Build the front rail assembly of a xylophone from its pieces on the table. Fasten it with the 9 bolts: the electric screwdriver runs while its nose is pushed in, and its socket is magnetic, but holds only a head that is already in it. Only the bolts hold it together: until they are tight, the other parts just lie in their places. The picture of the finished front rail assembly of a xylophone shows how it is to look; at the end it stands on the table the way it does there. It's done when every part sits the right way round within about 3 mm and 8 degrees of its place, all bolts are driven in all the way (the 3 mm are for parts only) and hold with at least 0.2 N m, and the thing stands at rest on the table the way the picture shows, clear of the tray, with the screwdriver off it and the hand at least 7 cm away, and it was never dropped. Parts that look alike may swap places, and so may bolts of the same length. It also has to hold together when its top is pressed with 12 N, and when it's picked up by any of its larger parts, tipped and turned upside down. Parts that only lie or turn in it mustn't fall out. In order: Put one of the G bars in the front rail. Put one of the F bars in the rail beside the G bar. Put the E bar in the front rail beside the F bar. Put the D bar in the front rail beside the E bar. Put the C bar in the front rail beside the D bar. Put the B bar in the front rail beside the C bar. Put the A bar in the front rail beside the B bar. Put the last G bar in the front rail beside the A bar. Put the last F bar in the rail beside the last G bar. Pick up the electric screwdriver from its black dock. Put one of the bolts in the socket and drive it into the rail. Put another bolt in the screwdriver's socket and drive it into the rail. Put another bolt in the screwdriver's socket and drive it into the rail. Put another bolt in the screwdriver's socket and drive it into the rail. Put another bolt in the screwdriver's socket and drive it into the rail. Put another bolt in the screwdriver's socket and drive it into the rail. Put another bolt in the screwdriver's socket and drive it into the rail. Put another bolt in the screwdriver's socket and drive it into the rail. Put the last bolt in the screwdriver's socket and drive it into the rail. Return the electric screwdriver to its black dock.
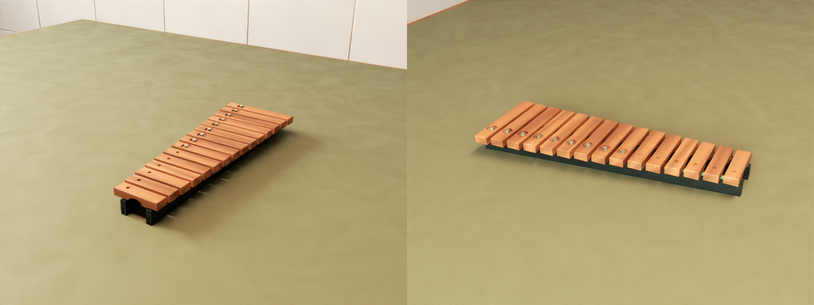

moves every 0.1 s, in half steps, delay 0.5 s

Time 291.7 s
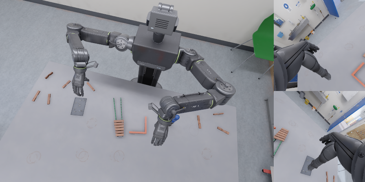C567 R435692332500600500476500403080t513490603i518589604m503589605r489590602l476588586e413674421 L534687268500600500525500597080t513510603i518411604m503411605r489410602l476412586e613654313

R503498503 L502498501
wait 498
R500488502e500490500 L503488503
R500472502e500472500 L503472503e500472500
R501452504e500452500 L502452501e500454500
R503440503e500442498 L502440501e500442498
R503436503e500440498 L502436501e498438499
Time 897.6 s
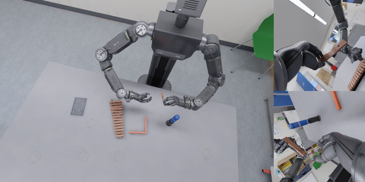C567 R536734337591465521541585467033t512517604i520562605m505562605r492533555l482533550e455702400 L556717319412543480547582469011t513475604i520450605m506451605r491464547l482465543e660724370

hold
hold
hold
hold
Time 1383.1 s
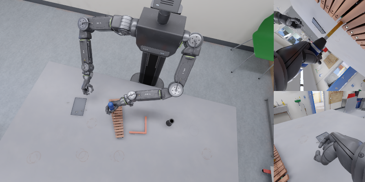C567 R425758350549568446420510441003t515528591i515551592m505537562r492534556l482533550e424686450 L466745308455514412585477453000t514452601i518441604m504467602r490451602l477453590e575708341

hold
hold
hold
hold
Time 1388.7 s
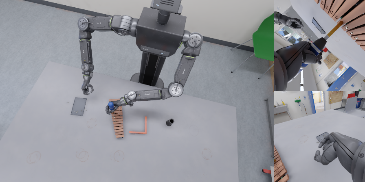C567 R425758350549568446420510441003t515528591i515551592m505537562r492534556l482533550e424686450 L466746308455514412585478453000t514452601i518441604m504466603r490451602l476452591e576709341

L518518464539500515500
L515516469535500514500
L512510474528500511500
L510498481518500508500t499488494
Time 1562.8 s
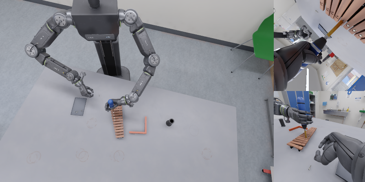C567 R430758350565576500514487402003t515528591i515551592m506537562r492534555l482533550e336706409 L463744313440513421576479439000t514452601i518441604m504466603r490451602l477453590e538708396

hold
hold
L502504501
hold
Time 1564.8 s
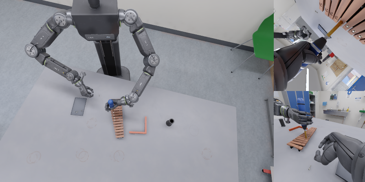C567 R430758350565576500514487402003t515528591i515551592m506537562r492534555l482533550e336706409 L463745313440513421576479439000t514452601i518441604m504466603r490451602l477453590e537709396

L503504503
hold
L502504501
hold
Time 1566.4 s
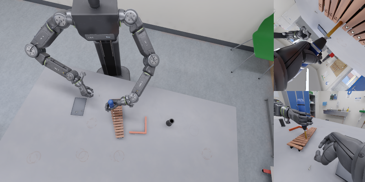C567 R430758350565576500514487402003t515528591i515551592m506537562r492534555l482533550e336706409 L463746313440513421577479439000t514452601i518441604m504466603r490451602l477453590e537709396

hold
hold
hold
hold
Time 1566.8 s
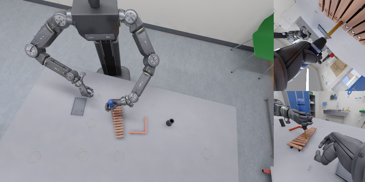C567 R430758350565576500514487402003t515528591i515551592m506537562r492534555l482533550e336706409 L463746313440513421576479439000t514452601i518441604m504466603r490451602l477453590e537709396

hold
hold
hold
hold
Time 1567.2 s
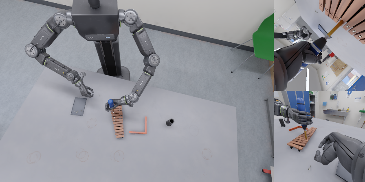C567 R430758349565576500514487402003t515528591i515551592m506537562r492534555l482533550e336706409 L463745313440513421577479439000t514452601i518441604m504466603r490451602l477453590e538709397

hold
hold
hold
hold
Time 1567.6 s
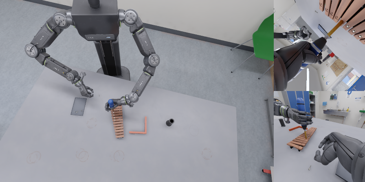C567 R430758349565576500514487402003t515528591i515551592m506537562r492534555l482533550e336706409 L463745313440512421577479439000t514452601i518441604m504466603r490451602l477453590e538709397

hold
hold
hold
hold
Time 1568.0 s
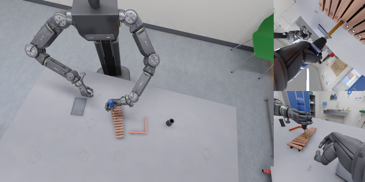C567 R430758349565576500514487402003t515528591i515551592m506537562r492534555l482533550e336706409 L463745313440512421577479439000t514452601i518441604m504466603r490451602l477453590e538709397

hold
hold
hold
hold
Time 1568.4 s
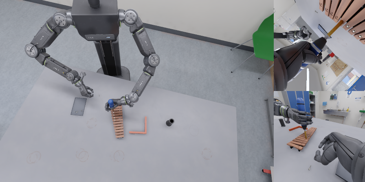C567 R430758349565576500514487402003t515528591i515551592m506537562r492534555l482533550e336706409 L463745313440512421577479439000t514452601i518441604m504466603r490451602l477453590e538709397

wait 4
L504496509494500501500
L511494518485500506500
L516492529476500512500
L518490537469500516500
L519492543464500520500
L522494544461500518500
L523498548461500518500
L523500548462500520500
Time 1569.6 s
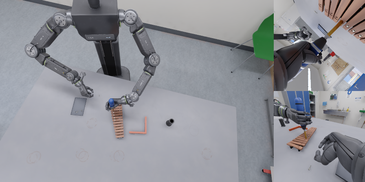C567 R430758349565576500514487402003t515528591i515551592m506537562r492534555l482533550e336706409 L464745315440507420577477440000t514452601i518441604m504466603r490451602l477453590e539710398

L519500543467500517500
L515496533472500513500
L508490523484500508500
L506484517
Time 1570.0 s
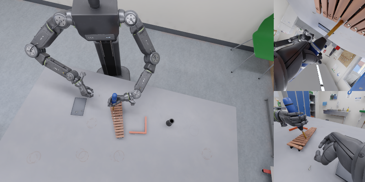C567 R430758349565576500514487402003t515528591i515551592m506537562r492534555l482533550e336706409 L468743321441484421579474445000t514452601i518441604m504466603r490451602l477453590e540717407

hold
hold
L501494504
L500496502500500500500
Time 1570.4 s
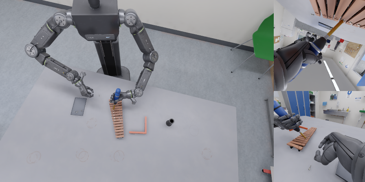C567 R430758349565576500514487402003t515528591i515551592m506537562r492534555l482533550e336706409 L471742328443464426582471451000t514452601i518441604m504466603r490451602l477453590e539723415

hold
hold
hold
hold
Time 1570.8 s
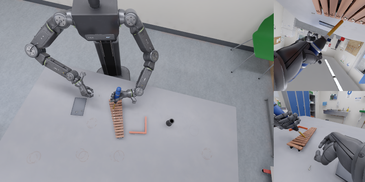C567 R430758349565576500514487402003t515528591i515551592m506537562r492534555l482533550e336706409 L472740330443462427582471451000t514452601i518441604m504466603r490451602l477453590e539723417

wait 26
Li501503500
hold
hold
hold
hold
hold
hold
hold
Ll501500500
hold
hold
Lm500503499
hold
Lm500504498
Ll500501500
hold
hold
hold
hold
hold
hold
hold
hold
hold
hold
hold
hold
hold
hold
hold
hold
hold
Li499503500
hold
hold
Lt499488494i500504499
hold
hold
hold
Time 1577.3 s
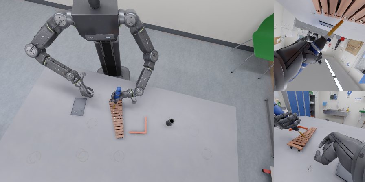C567 R430758349565576500514487402003t515528591i515551592m506537562r492534555l482533550e336706409 L472740330444461427583471451000t514452601i518440604m504466603r490451602l478452591e539723417

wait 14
Lm500505497
hold
hold
Lm500504498
R499496502 L499496502
R493482506497494503500e489476488 L501482506
R486462510494486508500 L504466509
R475438515491476513500 L507456511
R466420519488468518500 L505454511
R460412523487462520500 L504466509
R458414523487460520500
R458424523487460520500
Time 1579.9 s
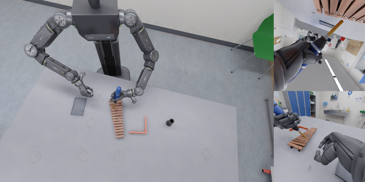C567 R430756350564576500516487402003t515528591i515551592m506537562r492534555l482533550e336705408 L472739330444462427583471451000t515452601i518441604m504466603r490451602l478452591e540723417

R461436524487460520500 L500496502
R461452524487460520500
R463468524487458522500
R463486524487458522500
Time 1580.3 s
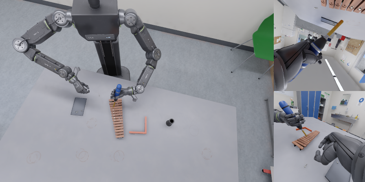C567 R424744353556583505535482408003t515528591i515551592m506537562r492534555l482533550e329690405 L473733331444462427583471451000t515452601i518441604m504466603r490451602l478452591e544721419

R463504524485458522500
R463524524485460522500
R463540524487460522500
R461556526487460522500
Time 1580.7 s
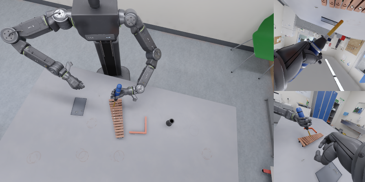C567 R416734357543590510558481421003t515528591i515551592m506537562r492534555l482533550e325672406 L473732331444462427583471451000t515452601i518441604m504466603r490451602l478452591e544721419

R461572526487460520500
R463588526485460520500
R465602525485460522500
R465610525485460522500 Ll499500500
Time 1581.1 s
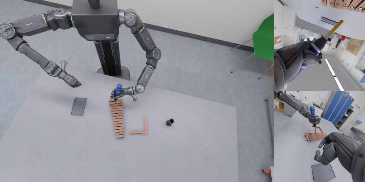C567 R409735360529595510577484439003t515528591i515551592m506537562r492534555l482533550e323667408 L473732331444462427583471451000t515452601i518441604m504466603r490451602l478452591e544721419

R465612525487462522500
R471596522488468518500
R475574517491476513500 Ll501500500
R486544510494486508500
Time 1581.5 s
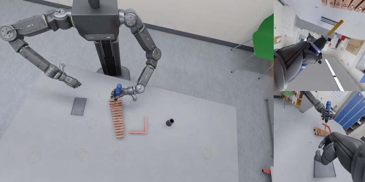C567 R403746364517598508590488457003t515528591i515551592m506537562r492534555l482533550e323669408 L473732331444462427582471451000t515452601i518441604m504466603r490451602l478452591e544720419

R493520506
R499504502499498502500
Ll500501499
R500498502
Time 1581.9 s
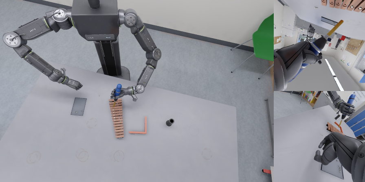C567 R397765368504600503598497479003t515528591i515551592m506537562r492534555l482533550e326675403 L473732331444462427583471451000t514452601i518441604m504466603r490451602l476452591e544720419

hold
hold
hold
hold
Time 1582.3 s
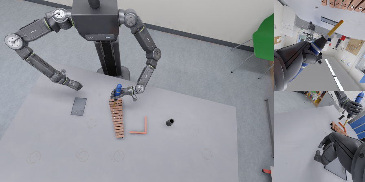C567 R395771369500600500599500485003t515528591i515551592m506537562r492534555l482533550e327677402 L473732331444462427582471451000t515452601i518441604m504466603r490451602l477452591e544720419

hold
Ll501500500
B501501505
B502505519
B504510536
B506514551
B507517561
B507518565
Lm500505497 B506518562
